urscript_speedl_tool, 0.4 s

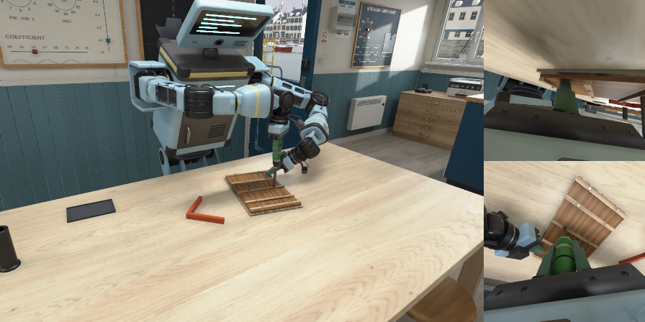R 149 392 1083, 0 100 0, -43 0 -91, 30. L 137 531 1207, -76 63 13, -18 0 -98, 0. Base. Camera 1321, 1 37 93, 100 -3 0

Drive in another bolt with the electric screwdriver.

speedl(in_tool([0.000, 0.000, -0.037, 0.00, 0.00, 0.00]), a=5) # right
rq_move(254) # right
speedl(in_tool([0.000, 0.000, 0.000, 0.00, 0.00, 0.00]), a=5) # left
rq_move(255) # left
set_base([0.000, 0.000, 0.000])
